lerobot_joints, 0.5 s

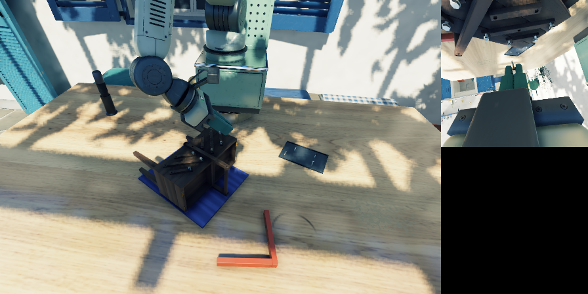R joints 12 44 -2 112 43 62 25, 372 18 178, -27 67 -70, -94 -33 5, 6. Camera 816 61 502, -74 -9 -66, -14 99 1
{"j1.pos": 11.7, "j2.pos": 44.2, "j3.pos": -1.8, "j4.pos": 112.5, "j5.pos": 42.8, "j6.pos": 62.5, "j7.pos": 25.1, "grip.pos": 6}

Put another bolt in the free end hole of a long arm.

{"j1.pos": 29.4, "j2.pos": 57.6, "j3.pos": -0.1, "j4.pos": 95.6, "j5.pos": 52.8, "j6.pos": 80.1, "j7.pos": 24.5, "grip.pos": 0}
